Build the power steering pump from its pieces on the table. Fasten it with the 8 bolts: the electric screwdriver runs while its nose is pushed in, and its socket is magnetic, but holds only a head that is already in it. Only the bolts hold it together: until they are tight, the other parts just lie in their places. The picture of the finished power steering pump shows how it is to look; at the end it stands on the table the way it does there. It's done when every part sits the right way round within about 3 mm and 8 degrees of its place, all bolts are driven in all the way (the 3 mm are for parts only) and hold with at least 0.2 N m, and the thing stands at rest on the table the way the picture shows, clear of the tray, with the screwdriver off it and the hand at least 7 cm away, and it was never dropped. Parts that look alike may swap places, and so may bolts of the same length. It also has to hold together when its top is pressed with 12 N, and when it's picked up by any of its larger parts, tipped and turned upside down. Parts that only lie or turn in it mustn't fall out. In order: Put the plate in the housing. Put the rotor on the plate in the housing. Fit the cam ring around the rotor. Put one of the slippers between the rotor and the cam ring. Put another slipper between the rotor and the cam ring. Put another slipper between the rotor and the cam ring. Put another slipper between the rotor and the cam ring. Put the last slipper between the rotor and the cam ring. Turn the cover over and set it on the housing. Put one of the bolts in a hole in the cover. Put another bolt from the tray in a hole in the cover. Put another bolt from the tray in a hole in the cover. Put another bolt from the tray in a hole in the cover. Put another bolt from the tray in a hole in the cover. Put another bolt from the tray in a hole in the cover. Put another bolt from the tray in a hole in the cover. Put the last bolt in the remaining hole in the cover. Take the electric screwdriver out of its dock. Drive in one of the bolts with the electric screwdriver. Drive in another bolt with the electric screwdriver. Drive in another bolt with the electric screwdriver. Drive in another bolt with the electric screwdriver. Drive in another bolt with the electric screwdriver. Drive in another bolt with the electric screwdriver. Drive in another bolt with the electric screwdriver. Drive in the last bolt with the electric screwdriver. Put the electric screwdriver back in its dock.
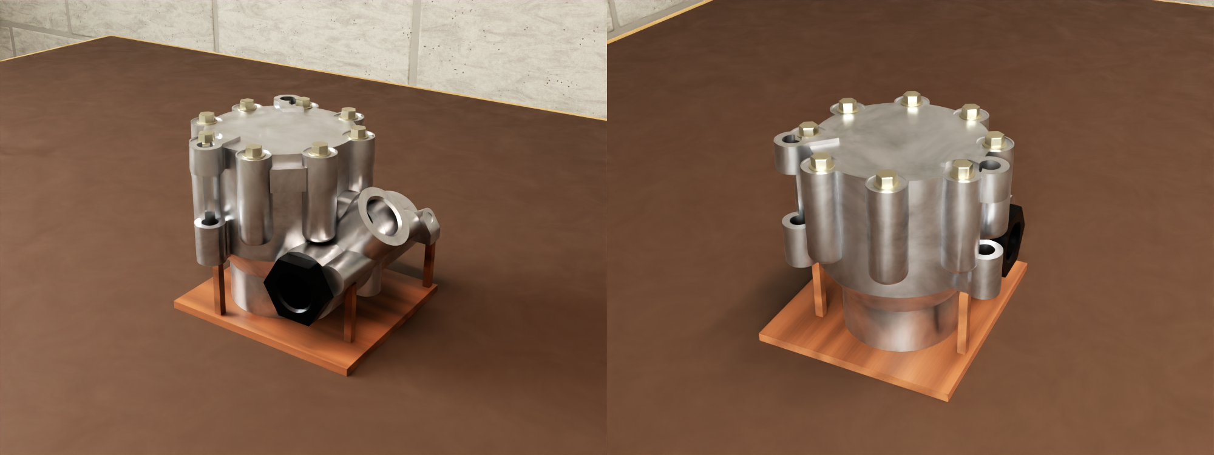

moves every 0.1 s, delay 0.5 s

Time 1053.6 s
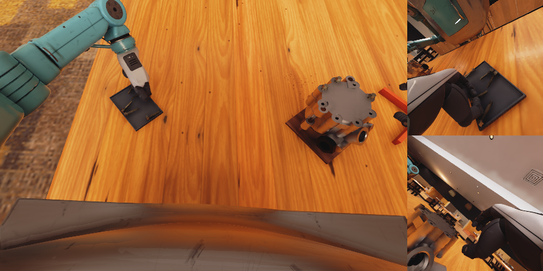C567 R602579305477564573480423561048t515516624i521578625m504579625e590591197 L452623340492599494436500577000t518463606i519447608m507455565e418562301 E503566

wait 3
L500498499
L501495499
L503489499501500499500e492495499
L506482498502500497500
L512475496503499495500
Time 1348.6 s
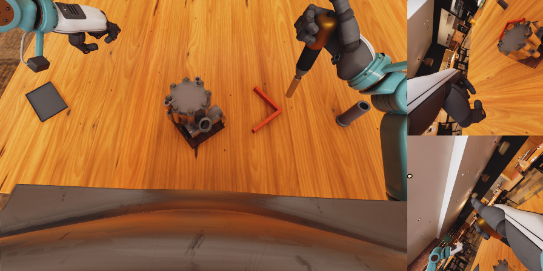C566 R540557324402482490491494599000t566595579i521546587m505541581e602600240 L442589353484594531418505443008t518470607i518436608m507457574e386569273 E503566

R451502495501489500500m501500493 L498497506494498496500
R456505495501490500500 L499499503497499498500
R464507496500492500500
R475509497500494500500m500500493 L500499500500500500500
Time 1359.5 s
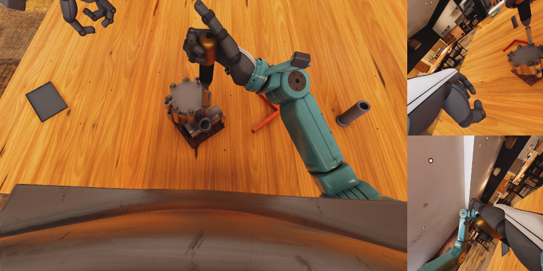C566 R496563317417471453454489588000t567595579i521545587m505539580e580605258 L440585361500600501422500437008t518470607i518436608m507457574e395566288 E503566

R500507502
Ri500498493
R500504501499500500500 L500500500
Rm500500493
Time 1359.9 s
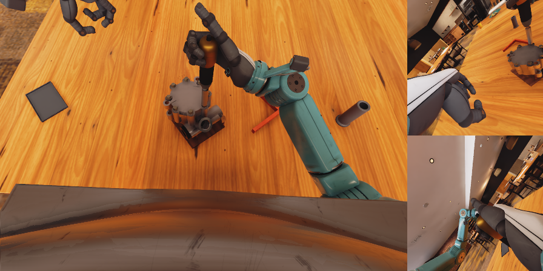C566 R496564317417472453454488588000t567595579i521545587m505539580e580605258 L440585361500600501422500437008t518470607i518436608m507457574e395566288 E503566

hold
R500504501
Rm500500493
hold
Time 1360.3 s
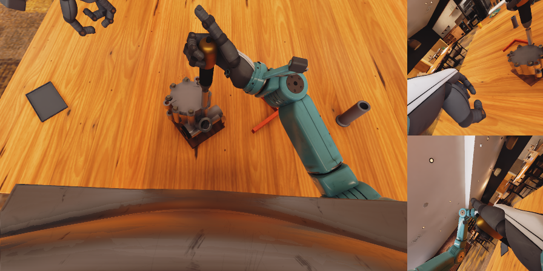C566 R496565317417472453454488588000t567595579i521545587m505539580e579605257 L440585361500600501422500437008t518470607i518436608m507457574e395566288 E503566

R500503501
R500504501499500499500m500500493
hold
R500504501
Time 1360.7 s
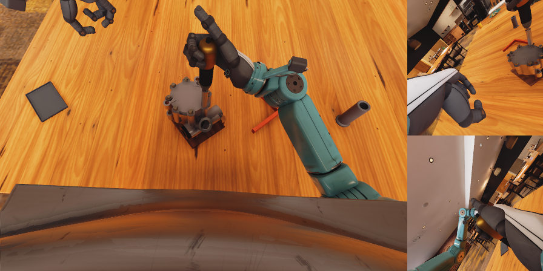C566 R496566317417472453454488588000t567595579i521545587m505539580e579605258 L440585361500600501422500437008t518470607i518436608m507457574e395566288 E503566

hold
R499503501
Rm500500493
R500503502
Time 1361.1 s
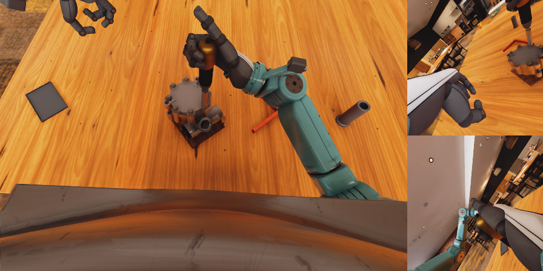C566 R496566317417472453454489588000t567595579i521544587m505538580e579605258 L440585361500600501422500437008t518470607i518436608m507457574e395566288 E503566

hold
R500503501499501499500
Rm500500493
R500503501
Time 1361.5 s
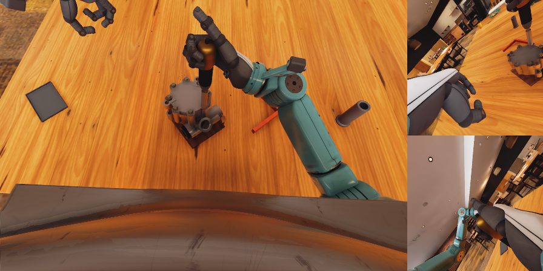C566 R495566317417472452454489588000t567595579i521544587m505538580e579605258 L440585361500600501422500437008t518470607i518436608m507457574e395566288 E503566

R499503501
hold
hold
R500503501
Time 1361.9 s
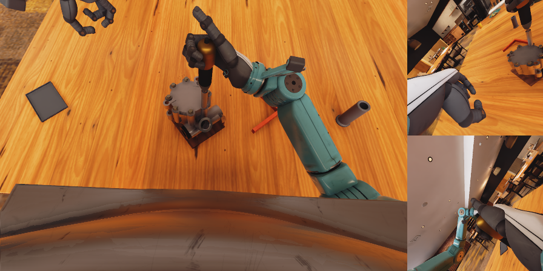C566 R495566317416472453454489588000t567595579i521544587m505538579e579605258 L440585361500600501422500437008t518470607i518436608m507457574e395566288 E503566

R500504501
Rm500501492
R500503501499500499500
R500503501
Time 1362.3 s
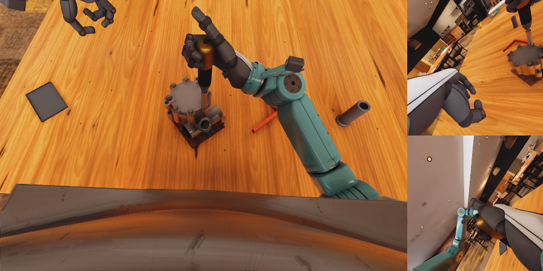C566 R495566317416472453454490588000t567595579i521544587m505538579e579605258 L440585361500600501422500437008t518470607i518436608m507457574e395566288 E503566

hold
R500504501i501499493m500501493
R500504501i501499493m500501493
hold
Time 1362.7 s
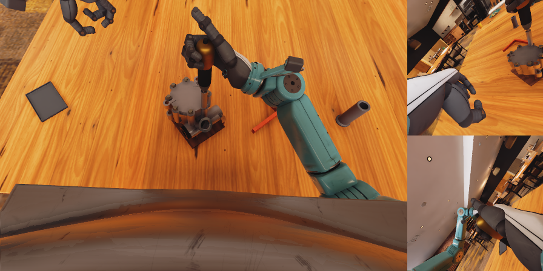C566 R495567317416473453454490588000t567595579i521544587m505538579e579605258 L440585361500600501422500437008t518470607i518436608m507457574e395566288 E503566

R499504501
Ri500499493
R500505501498500499500
Rm500501492
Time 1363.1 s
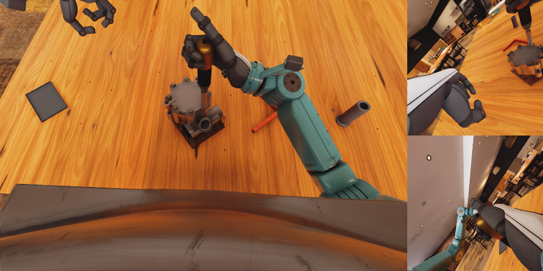C566 R495567317416473453454490588000t567594579i521543586m505537578e579605259 L440585361500600501422500437008t518470607i518436608m507457574e395566288 E503566

hold
R499505501
hold
hold
